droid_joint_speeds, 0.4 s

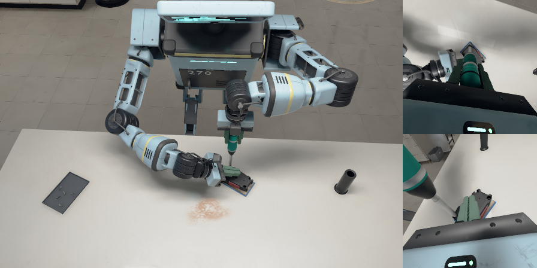R joints 86 18 -68 84 -73 56 -61, 481 101 68, -23 85 -47, 97 26 0, 1. L joints 133 28 -90 111 102 -92 83, 440 80 204, 0 0 -100, 0 100 0, 32. Torso joints 360. Base. Camera 1127 16 1073, -63 -4 -78, -6 100 0

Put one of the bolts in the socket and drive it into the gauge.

[0.00, 0.00, 0.00, 0.00, 0.00, 0.00, 0.00, 0.95, -0.01, -0.01, -0.01, 0.00, -0.02, 0.01, 0.01, 1.00, 0.000, 0.000, 0.000, 0.000]
